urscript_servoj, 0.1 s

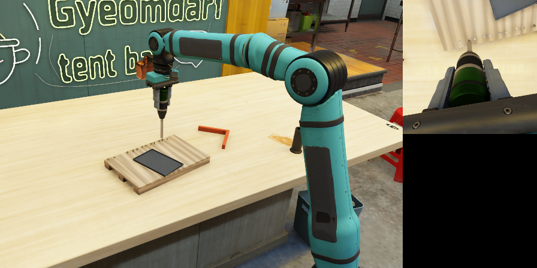R joints -10 14 85 0 81 4, 789 128 183, 1 0 -100, -11 99 0, 38. Base. Camera -257 784 725, 68 -56 -47, -60 -80 7
servoj([-0.1739, 0.2404, 1.4784, -0.0020, 1.4156, 0.0629])
rq_move(168)
set_base([0.000, 0.000, 0.0000])

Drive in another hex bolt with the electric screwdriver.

servoj([-0.1756, 0.2356, 1.4872, -0.0057, 1.4123, 0.0653])
rq_move(205)
